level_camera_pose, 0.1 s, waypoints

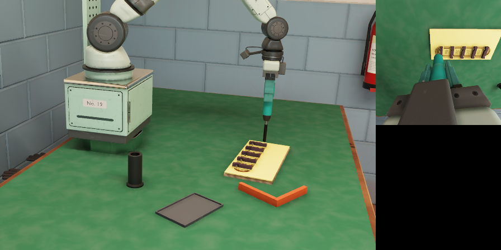R 279 367 1482, 1 100 0, -17 0 -98, 34. Camera 552, 1 31 95, 100 -4 0
R570592621501600500483500402034

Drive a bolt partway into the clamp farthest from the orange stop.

R570591621501600500483500402000
